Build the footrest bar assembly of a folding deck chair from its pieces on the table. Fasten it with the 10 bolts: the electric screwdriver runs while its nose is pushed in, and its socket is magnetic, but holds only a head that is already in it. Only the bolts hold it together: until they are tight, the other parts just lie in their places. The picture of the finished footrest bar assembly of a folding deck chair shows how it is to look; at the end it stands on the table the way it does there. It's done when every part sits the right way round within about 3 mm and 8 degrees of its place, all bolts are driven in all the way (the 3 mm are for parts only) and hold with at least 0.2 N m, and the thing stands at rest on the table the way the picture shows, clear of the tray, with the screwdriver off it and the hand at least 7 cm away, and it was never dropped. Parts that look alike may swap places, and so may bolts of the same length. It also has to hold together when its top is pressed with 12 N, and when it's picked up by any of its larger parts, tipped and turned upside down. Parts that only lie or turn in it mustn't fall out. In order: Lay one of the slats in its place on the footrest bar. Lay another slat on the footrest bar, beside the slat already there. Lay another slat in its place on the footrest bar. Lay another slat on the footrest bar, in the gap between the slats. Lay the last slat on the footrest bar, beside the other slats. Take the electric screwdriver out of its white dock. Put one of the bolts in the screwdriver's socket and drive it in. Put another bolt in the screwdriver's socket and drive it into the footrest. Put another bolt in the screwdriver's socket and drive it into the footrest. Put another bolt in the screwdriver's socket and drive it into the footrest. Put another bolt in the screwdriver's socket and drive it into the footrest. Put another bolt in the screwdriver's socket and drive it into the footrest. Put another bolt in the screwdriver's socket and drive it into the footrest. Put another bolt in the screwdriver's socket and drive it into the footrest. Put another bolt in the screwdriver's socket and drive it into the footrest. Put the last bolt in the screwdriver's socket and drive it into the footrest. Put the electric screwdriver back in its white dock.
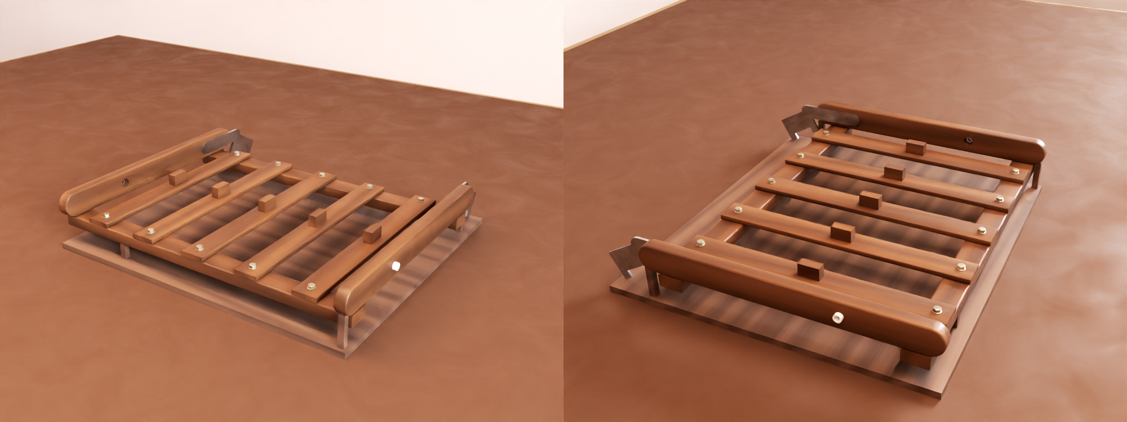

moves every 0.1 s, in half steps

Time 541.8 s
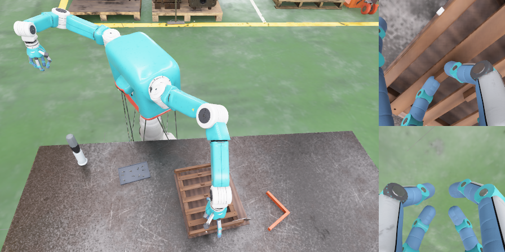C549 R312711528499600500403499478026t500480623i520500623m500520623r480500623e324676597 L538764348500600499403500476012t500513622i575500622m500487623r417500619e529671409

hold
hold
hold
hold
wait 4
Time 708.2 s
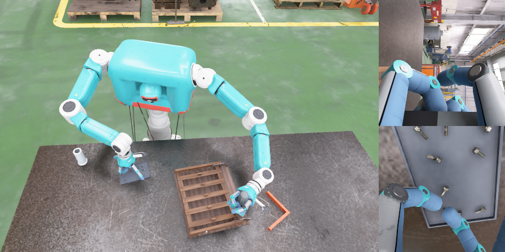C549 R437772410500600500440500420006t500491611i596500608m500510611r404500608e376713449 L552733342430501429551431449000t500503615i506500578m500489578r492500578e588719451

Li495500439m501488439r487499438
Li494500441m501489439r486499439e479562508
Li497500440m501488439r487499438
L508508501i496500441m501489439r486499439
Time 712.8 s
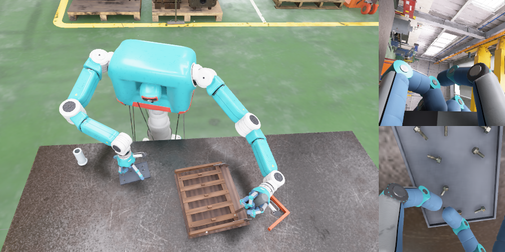C549 R437772410500600500440500420006t500491611i596500608m500510611r404500608e376712449 L565725339432483428570456444000t500503615i506500578m500489578r492500578e581725447

Li494500441m501488440r487499438
L498496501502500499500i497500440m501489439r486499439
Li496500442m501488440r487499438
L500494503i498500440m501489439r486499439
Li496500442m501488440r487499438
Li495500440m501488440r486499439
Li498500440m501489439r487499438
Li497500441m501489439r486499439
Li495500440m501489439r487499438
Li494500441m501488440r486499439
Li497500440m501489439r487499438
Li496500442m501488440r486499439
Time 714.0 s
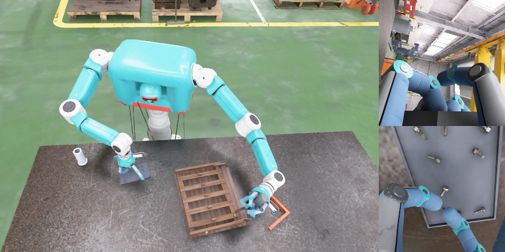C549 R437772410500600500440500420006t500491611i596500608m500510611r404500608e376712449 L564725339432484428570456444000t500503615i506500578m500489578r492500578e581725447

Li498500440m501489439r487499438
Li496500442m501488440r486499439
Li495500440m501488440r487499438
Li498500440m501489439r486499439
Li497500441m501489439r487499438
Li495500440m501489439r486499439
Li494500441m501488440r487499438
Li497500440m501489439r486499439
Li496500442m501488440r487499438
Li498500440m501489439r486499439
Li496500442m501488440r487499438
Li495500440m501488440r486499439
Li498500440m501489439r487499438
Li497500441m501489439r486499439
Li495500440m501489439r487499438
Li494500441m501488440r486499439
Li497500440m501489439r487499438
Li496500442m501488440r486499439
Li498500440m501489439r487499438
Li496500442m501488440r486499439
Li495500440m501488440r487499438
Li498500440m501489439r486499439
Li497500441m501489439r487499438
Li495500440m501489439r486499439
Li494500441m501488440r487499438
Li497500440m501489439r486499439
Li496500442m501488440r487499438
Li498500440m501489439r486499439
Li496500442m501488440r487499438
Li495500440m501488440r486499439
Li498500440m501488440r487499438
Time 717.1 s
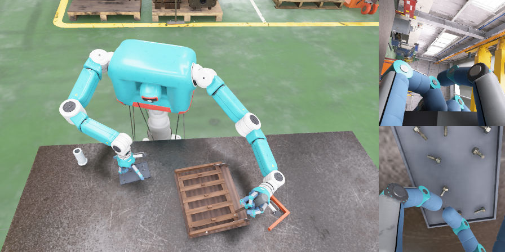C549 R437772410500600500440500420006t500491611i596500608m500510611r404500608e376712449 L564725339432484428570456444000t500503615i506500578m500489578r492500578e581725447

Li497500441m501488440r486499439
Li495500440m501488440r487499438
Li494500441m501488440r486499439
Li497500440m501488440r487499438
Li496500442m501489439r486499439
Li498500440m501489439r487499438
Li496500442m501489439r486499439
Li495500440m501489439r487499438
Li498500440m501488440r486499439
Li497500441m501489439r487499438
Li495500440m501488440r486499439
Li494500441m501488440r487499438
Li497500440m501489439r486499439
Li496500442m501489439r487499438
Li498500440m501488440r486499439
Li496500442m501489439r487499438
Li495500440m501489439r486499439
Li498500440m501489439r487499438
Li497500441m501488440r486499439
Li495500440m501489439r487499438
Li494500441m501489439r486499439
Li497500440m501489439r487499438
Li496500442m501488440r486499439
Li498500440m501489439r487499438
Li496500442m501488440r486499439
Li495500440m501488440r487499438
Li498500440m501488440r486499439
Li497500441m501488440r487499438
Li495500440m501488440r486499439
Li494500441m501488440r487499438
Li497500440m501488440r486499439
Li496500442m501488440r487499438
Li498500440m501489439r486499439
Li496500442m501489439r487499438
Li495500440m501489439r486499439
Li498500440m501489439r487499438
Li497500441m501488440r486499439
Li495500440m501489439r487499438
Li494500441m501489439r486499439
Li497500440m501489439r487499438
Li496500442m501488440r486499439
Li498500440m501489439r487499438
Li496500442m501489439r486499439
Li495500440m501489439r487499438
Li498500440m501488440r486499439
Li497500441m501488440r487499438
Li495500440m501489439r486499439
Li494500441m501489439r487499438
Li497500440m501489439r486499439
Li496500442m501489439r487499438
Li498500440m501488440r486499439
Li496500442m501489439r487499438
Li495500440m501489439r486499439
Li498500440m501489439r487499438
Li497500441m501488440r486499439
Li495500440m501489439r487499438
Li494500441m501489439r486499439
Li497500440m501489439r487499438
Li496500442m501488440r486499439
Li498500440m501489439r487499438
Li496500442m501489439r486499439
Li495500440m501489439r487499438
Li498500440m501488440r486499439
Li497500441m501488440r487499438
Li495500440m501489439r486499439
Li494500441m501489439r487499438
Li497500440m501489439r486499439
Li496500442m501489439r487499438
Li498500440m501488440r486499439
Li496500442m501489439r487499438
Li495500440m501489439r486499439
Li498500440m501489439r487499438
Li497500441m501488440r486499439
Li495500440m501489439r487499438
Li494500441m501489439r486499439
Li497500440m501489439r487499438
Li496500442m501488440r486499439
Li498500440m501489439r487499438
Li496500442m501489439r486499439
Li495500440m501489439r487499438
Li498500440m501489439r486499439
Li497500441m501488440r487499438
Li495500440m501489439r486499439
Li494500441m501489439r487499438
Li497500440m501489439r486499439
Li496500442m501488440r487499438
Li498500440m501489439r486499439
Li496500442m501489439r487499438
Li495500440m501489439r486499439
Li498500440m501489439r487499438
Li497500441m501488440r486499439
Li495500440m501489439r487499438
Li494500441m501489439r486499439
Li497500440m501489439r487499438
Li496500442m501488440r486499439
Li498500440m501489439r487499438
Li496500442m501489439r486499439
Li495500440m501489439r487499438
Li498500440m501489439r486499439
Li497500441m501488440r487499438
Li495500440m501489439r486499439
Li494500441m501489439r487499438
Li497500440m501489439r486499439
Li496500442m501488440r487499438
R501500502 Li498500440m501489439r486499439
R501506502 Li496500442m501489439r487499438
R503514500 Li495500440m501489439r486499439
